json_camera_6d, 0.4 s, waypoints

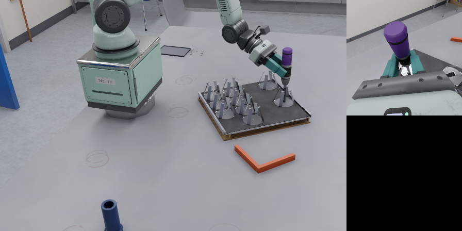R 381 -154 1450, 73 65 -22, -60 46 -65, 33. Camera 812, -7 -85 -52
{"arm": {"position": [0.381, -0.154, 1.450], "rotation": [0.326, -0.607, -0.725, -0.601, 0.458, -0.654], "gripper": 0.033}}

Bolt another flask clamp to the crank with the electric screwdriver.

{"arm": {"position": [0.381, -0.151, 1.452], "rotation": [0.328, -0.605, -0.726, -0.601, 0.459, -0.654], "gripper": 0.000}}
